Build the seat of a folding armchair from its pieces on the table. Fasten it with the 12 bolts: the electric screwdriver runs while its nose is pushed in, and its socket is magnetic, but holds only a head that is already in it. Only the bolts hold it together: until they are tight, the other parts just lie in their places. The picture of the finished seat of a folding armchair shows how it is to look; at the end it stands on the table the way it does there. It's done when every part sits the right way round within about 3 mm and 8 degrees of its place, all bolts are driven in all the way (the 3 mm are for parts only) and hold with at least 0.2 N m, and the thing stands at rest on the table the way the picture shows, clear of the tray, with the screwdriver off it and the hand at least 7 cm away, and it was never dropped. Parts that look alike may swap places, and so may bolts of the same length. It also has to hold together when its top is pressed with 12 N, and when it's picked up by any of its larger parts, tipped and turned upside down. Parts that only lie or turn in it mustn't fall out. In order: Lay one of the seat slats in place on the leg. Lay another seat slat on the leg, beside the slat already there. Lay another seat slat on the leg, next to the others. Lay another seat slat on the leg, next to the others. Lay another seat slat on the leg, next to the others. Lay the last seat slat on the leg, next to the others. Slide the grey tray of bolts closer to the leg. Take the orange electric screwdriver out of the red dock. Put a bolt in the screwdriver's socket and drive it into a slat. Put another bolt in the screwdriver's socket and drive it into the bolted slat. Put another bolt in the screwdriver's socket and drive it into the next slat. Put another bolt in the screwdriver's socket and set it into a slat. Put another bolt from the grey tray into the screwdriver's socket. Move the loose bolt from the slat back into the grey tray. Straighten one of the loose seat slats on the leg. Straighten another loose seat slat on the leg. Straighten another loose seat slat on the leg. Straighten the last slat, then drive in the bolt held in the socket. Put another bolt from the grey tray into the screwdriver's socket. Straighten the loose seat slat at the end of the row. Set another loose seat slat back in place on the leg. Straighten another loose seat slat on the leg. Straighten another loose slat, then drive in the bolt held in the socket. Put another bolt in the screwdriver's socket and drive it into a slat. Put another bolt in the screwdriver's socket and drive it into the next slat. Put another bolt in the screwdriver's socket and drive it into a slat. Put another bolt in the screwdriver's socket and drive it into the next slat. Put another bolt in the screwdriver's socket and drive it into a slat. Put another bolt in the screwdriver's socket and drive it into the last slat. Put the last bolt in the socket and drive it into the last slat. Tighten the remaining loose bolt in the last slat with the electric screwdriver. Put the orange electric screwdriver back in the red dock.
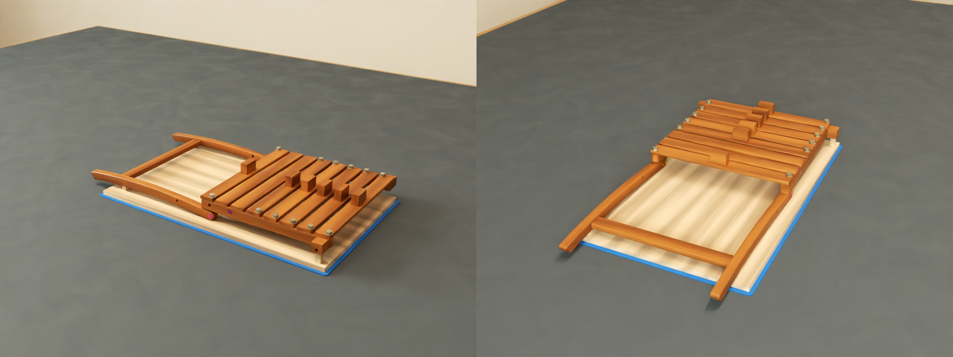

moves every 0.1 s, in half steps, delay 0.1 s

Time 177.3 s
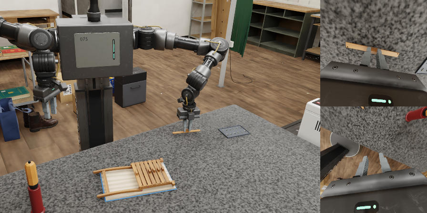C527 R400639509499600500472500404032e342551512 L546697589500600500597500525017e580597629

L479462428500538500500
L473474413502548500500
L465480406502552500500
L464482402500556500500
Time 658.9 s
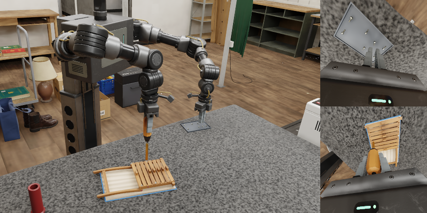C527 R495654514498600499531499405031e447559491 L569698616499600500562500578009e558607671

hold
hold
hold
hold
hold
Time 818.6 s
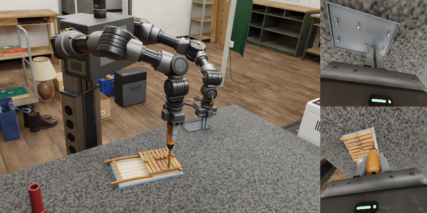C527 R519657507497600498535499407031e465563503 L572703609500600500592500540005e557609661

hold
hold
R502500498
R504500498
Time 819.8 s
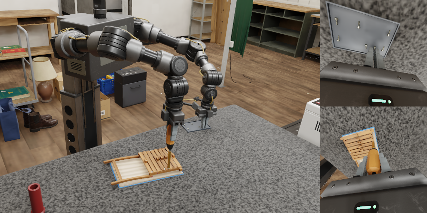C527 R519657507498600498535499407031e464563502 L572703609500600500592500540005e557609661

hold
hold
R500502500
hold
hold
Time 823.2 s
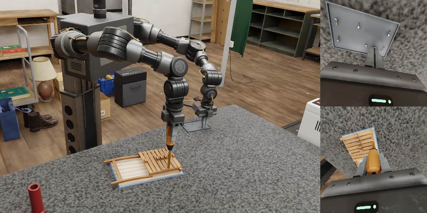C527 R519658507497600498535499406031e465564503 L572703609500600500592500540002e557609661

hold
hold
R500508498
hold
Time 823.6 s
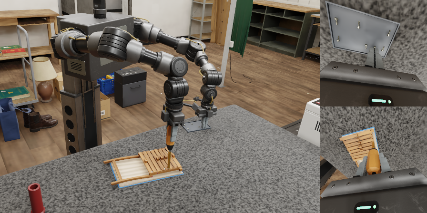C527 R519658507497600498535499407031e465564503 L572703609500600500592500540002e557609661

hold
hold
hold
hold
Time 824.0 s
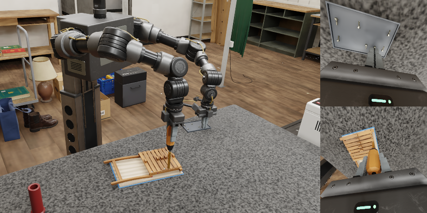C527 R519659507497600498535499407031e465564503 L572703609500600500592500540002e557609661

hold
R500504498
hold
hold
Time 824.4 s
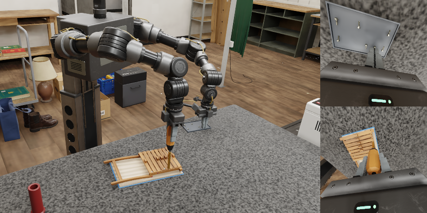C527 R519658506497600498536500407031e465564503 L572703609500600500592500540002e557609661

hold
hold
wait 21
R500498498 L500498500
R500480498 L500486500
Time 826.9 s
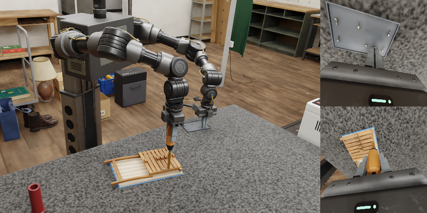C527 R519658506497600499535500406031e465564503 L572703609500600500592500540002e557609661

R500466498 L500470498500504500500
R500468498 L498458496502512500500
R498482502 L493456493504524502500e506458484
Re502494504 L489468489508544503500e502450464
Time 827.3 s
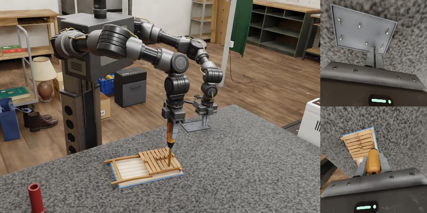C527 R519654506497600498535499406031e464561503 L572698608500600501594500535002e558604661

L485482486512560501500e495446447
L485488484514568501500
L485490486514572499500e485466446
L485490486512574497500
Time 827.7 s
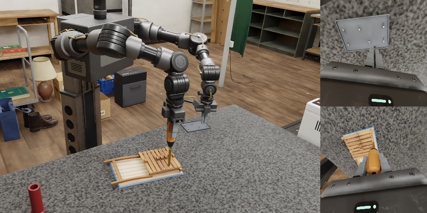C527 R519654506497600498535499407031e464561503 L569694606500600507600500500002e557597653

L483492484513574495500
L486490482513572495500
L486490480513572493500
L486488480511572491500
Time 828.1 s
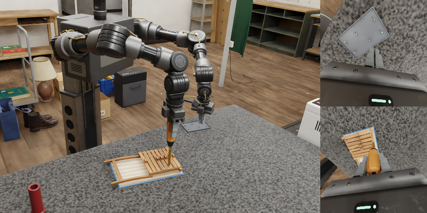C527 R519654506497600498535499407031e464561503 L566692602509598515584500445002e553591642

L486488480509574489500
L486490478507574489500
L486488477505574488500
L486488477503574488500
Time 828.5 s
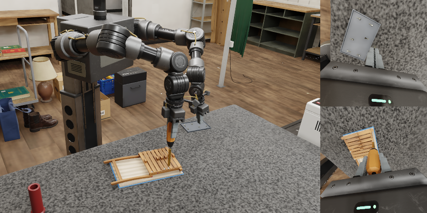C527 R519654506497600498535499406031e464561503 L564690598524596512546500411002e551587638

L486486477503574488500e503490508
Re502494500 L486488477501572486500
L486488477499572486500e509488515
L485484472497574488500
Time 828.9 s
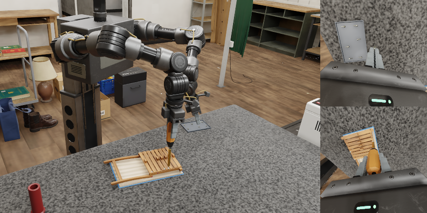C527 R519654506497600498536499407031e464560504 L561687593536593498496500400002e551583639

R498502502 L481492474495574487500e517496534
L481490472493574487500e522504544
L479488470491572487500e526516561
Re498506500 L475490467487572487500
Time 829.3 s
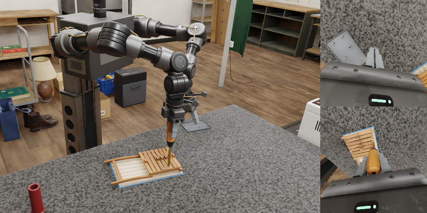C527 R519654506497600498535499407031e464560503 L557685587538590477447500415002e555584647

L473490465483572484500
L468494463478572484500e524540581
L468488459471568485500
L462492456463566486500
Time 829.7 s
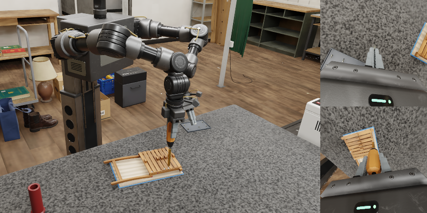C527 R519654506497600498535499406031e463561503 L552683580529582450414500450002e559590661

L458490454457564488500e508576585
L455492451451560489500e496598580
L453490449446556495500
L451490451444552498500
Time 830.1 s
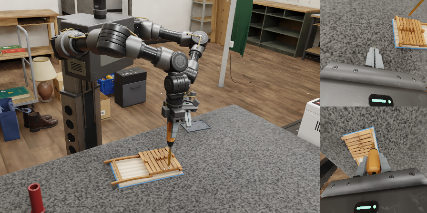C527 R519654506497600498535499407031e464560503 L543682570507561421401499490002e559606675

L451488451441552502500
L452490455445548507500
L455492463453542509500
L466494475467530509500
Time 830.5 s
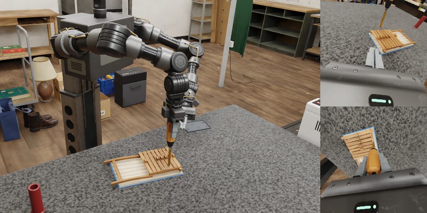C527 R519654506497600498535499406031e464560503 L534680561477529407403500524002e554621673

L477496486479520506500
hold
hold
hold
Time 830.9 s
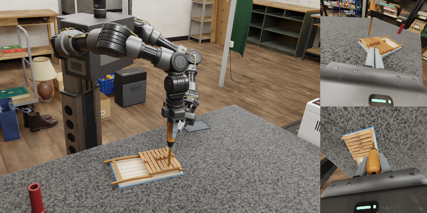C527 R519654506497600498535499406031e464560503 L531679558465516408406501535002e552626671

hold
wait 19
R494496499
R488496497
R481496494
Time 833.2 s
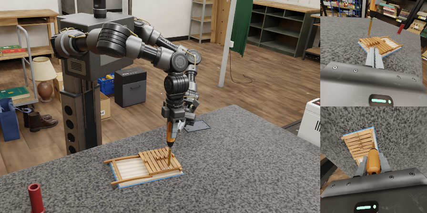C527 R519654506497600498535499407031e464560503 L531679558466516408406501535002e552626671

R475498493
R478498496
hold
hold
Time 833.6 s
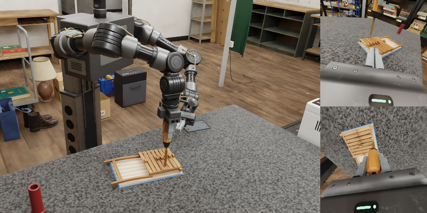C527 R514654505497600498535499407031e460559500 L531679558466516408406501535002e552626671

hold
hold
hold
hold
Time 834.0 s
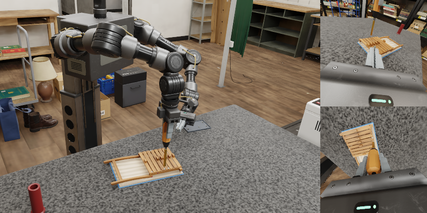C527 R515654505497600498535499407031e460559500 L531679558466516408406501535002e552626671

hold
hold
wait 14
R500504500
R500508500
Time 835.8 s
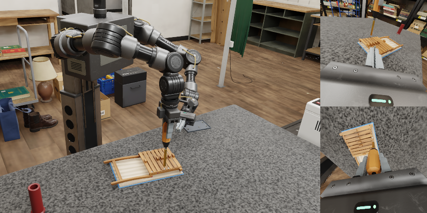C527 R514654505497600498535499407031e460559500 L531679558466516408406501535002e552626671

R498512500
R500510500
R500508500
R500506502
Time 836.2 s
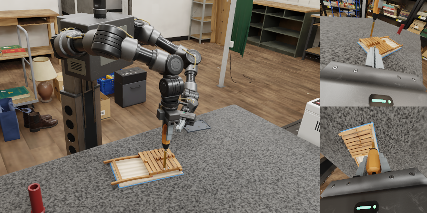C527 R514656505497600498535499406031e460561500 L531679558466516408406501535002e552626671

R500506502
R502506502
R500508500
R500510500
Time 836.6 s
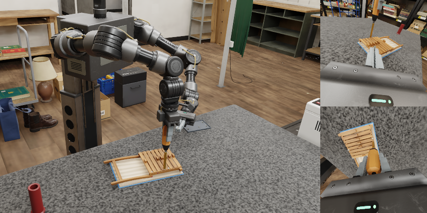C527 R515657505497600498535499406031e461562500 L531679558466516408406501535002e552626671

R500512500
R500512500
hold
R500508500
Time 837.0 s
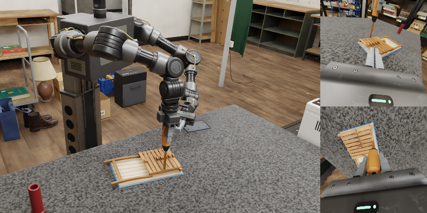C527 R515659505497600498535499406031e461563500 L531679558466516408406501535002e552626671

hold
hold
R500508498
hold
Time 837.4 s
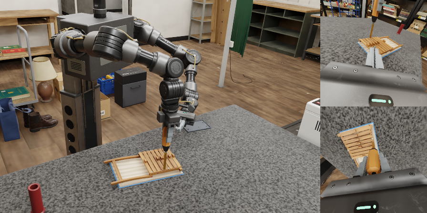C527 R515659505497600498535499406031e461563500 L531679558466516408406501535002e552626671

hold
hold
R500508500
hold
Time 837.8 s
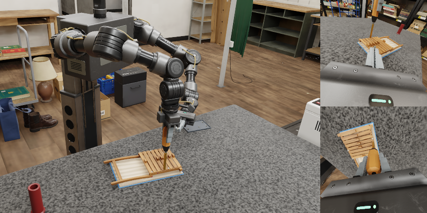C527 R515659505497600498535499407031e461563500 L531679558466516408406501535002e552626671

hold
hold
hold
hold
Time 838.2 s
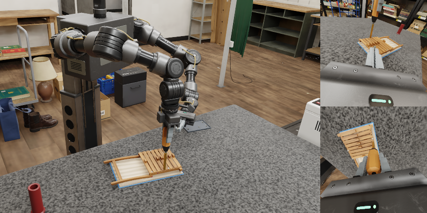C527 R515659505497600498535499407031e461563500 L531679558466516408406501535002e552626671

hold
R500508498
hold
hold
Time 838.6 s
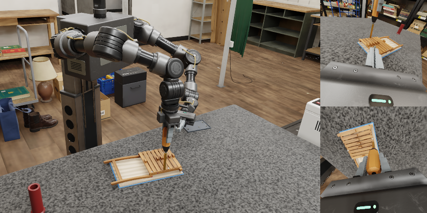C527 R515659505497600498536499407032e461563500 L531679558466516408406501535002e552626671

R500506498500500500500
hold
hold
hold
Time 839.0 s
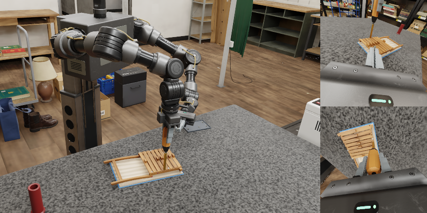C527 R515659505497600499536500407032e461563500 L531679558466516408406501535002e552626671

hold
hold
hold
hold
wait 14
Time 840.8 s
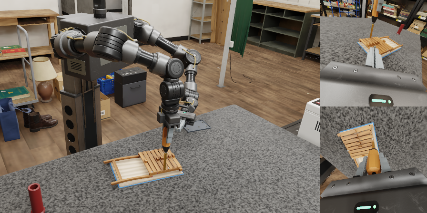C527 R515659505497600499536500407032e461563500 L531679558466516408406501535002e552626671

hold
R500504500
R500488500
R500470500
R500470500
hold
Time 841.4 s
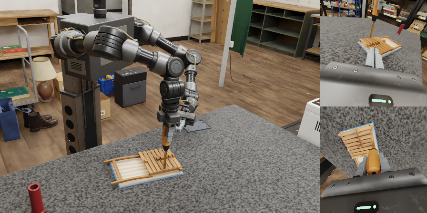C527 R515656504497600499536500407032e461561500 L531679558466516408406500535002e552626671

hold
hold
hold
hold
